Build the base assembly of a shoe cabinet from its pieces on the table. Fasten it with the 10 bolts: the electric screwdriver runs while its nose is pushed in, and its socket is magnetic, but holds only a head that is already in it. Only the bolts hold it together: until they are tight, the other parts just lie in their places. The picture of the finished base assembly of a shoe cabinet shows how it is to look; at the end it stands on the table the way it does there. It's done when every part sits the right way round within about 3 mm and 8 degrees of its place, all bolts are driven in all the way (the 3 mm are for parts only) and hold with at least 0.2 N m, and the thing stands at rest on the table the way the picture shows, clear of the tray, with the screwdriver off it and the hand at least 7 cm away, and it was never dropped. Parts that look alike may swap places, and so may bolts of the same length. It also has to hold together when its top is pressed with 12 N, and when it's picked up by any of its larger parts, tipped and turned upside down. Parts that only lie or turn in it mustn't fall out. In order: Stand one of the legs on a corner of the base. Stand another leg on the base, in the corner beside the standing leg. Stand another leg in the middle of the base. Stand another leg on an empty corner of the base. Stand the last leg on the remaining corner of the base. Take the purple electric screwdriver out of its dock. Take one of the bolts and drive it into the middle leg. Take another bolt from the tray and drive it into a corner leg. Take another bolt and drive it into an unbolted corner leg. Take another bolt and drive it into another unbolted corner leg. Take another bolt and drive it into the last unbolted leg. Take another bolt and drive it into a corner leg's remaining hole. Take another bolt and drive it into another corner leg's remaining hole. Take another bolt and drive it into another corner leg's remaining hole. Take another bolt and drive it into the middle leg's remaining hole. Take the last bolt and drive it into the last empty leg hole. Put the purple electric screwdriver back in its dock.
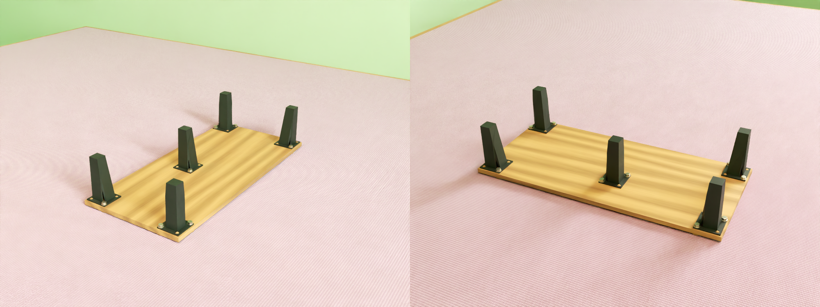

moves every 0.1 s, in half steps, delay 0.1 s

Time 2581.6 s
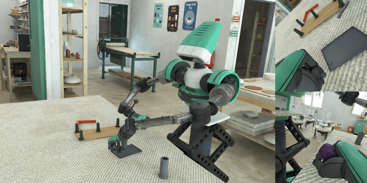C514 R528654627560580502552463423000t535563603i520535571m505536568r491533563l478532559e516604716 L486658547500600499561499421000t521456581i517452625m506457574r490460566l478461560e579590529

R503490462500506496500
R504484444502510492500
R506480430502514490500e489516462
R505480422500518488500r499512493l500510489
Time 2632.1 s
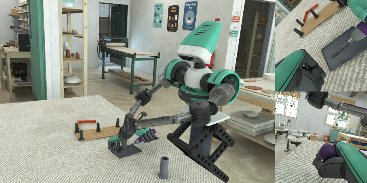C514 R535653574565570471523445420000t535563603i520535571m505536568r491533563l478532559e517620686 L486658547500600499561499421000t521456581i517452625m506457574r490460566l478461560e579590529

hold
R500492500
R500478500
R500456500504502498500
R500432500508502494500l500511490e476474509
R500412502508502492500
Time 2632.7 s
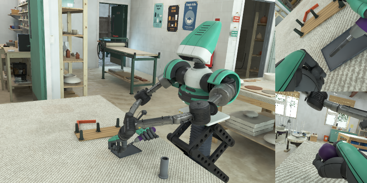C514 R535647574566570471521446418000t535563603i520535571m505536568r491533563l478532559e514617687 L486658547500600499561499421000t521456581i517452625m506457574r490460566l478461560e579590529

R502400502508502490500e470460509
R502392500510502488500
R502392500510502488500
R500392500508502488500e476460499
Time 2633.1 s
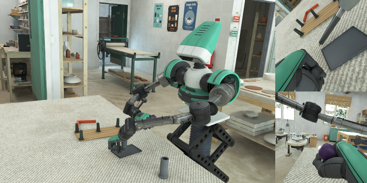C514 R535629574571566474516450415000t535563603i520535571m505536568r491533563l478532560e510611688 L486658547500600499561499421000t521456581i517452625m506457574r490460566l478461560e579590529

R496394500508502488500
R494396504510502488500m501510490
R492398510510502486500e480460503
R485404523509504480500 L502498506500498500500
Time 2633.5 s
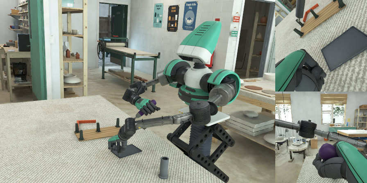C514 R535607574576560477510454412000t535563603i520535571m505536568r491533563l478532560e505603688 L486658547500600499561499421000t521456581i517452625m506457574r490460566l478461560e579590529

R471418545513504474500l500510489 L505496516500494500500
R458440567515504471500m501509489e502476556 L509492534498486500500
R449468582515504469500 L514486558498476500500
R445488588515506467500e524508571 L521482575500468500500e525464473
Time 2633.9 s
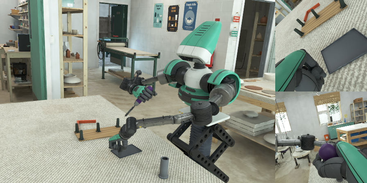C514 R530590583585548479499461408000t535563603i520535571m505537568r491533563l478532559e504597695 L487657550500600499565499424000t521456581i517452625m506457574r490460566l478461560e581589527

R445498590513504468500e534528563 L527482587502464500500
R445502592513504468500e540534557 L531480591502460500500
R445504592511504468500e542534551 L529480593502460500500
R447504592511504468500e544532545 L527478591502460500500
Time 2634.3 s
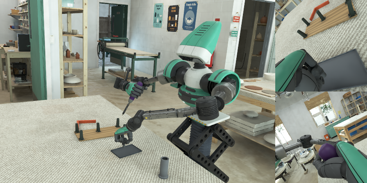C514 R517587604594526478485474405000t535563603i520535571m505536568r491533563l478532559e513602712 L492653569500600499584499446000t521456581i517452625m506457574r490460566l478461560e585577522

R449504592509502468500e543532539 L527480593500460498500e480482513
R451508592509502466500e545534533 L527480593500460498500
R451514590507504466500e545538527 L527480595500460500500
R459532577505502470500e544544513 L525478591500460502500
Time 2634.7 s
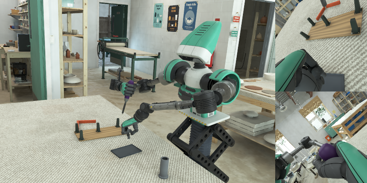C514 R508587620597506476477483404000t535563603i520535571m505536568r491533563l478532559e520607718 L498650586501600499595499468000t521456581i517452625m506457574r490460566l478461560e581575525

R472562553503500478500e542554493 L523482587500462500500
R485574527504500486500e535556477 L518488571502468500500
R494560506502500492500e527548473 L514494550500478500500
R500536498l499510490 L509496526500488500500
